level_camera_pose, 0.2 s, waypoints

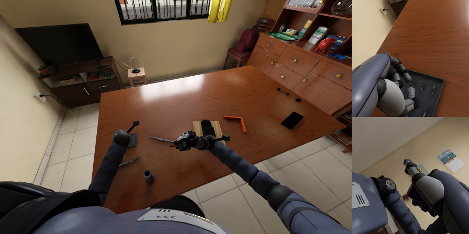R 25 400 167, -48 -27 -83, -58 -62 53, 0, tips 65 96 78, 22 42 85, 5 39 79, -11 37 75, -29 43 74. L -312 668 379, 8 98 20, 83 5 -56, 3, tips 17 -34 106, 18 -60 108, 6 -43 74, -10 -40 66, -21 -39 59. Base. Head 9 50. Camera 696, 0 77 64, 100 0 0
R506600292452473417442438553000t500500500i500500500m500500500r500500500l500500500 L422667345508598520583505444003t500500500i500500500m500500500r500500500l500500500 B500500500 E500500

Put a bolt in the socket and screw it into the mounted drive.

Rt500499501i500500493m500501493r500501496l500500499 Lt500500501i500500501
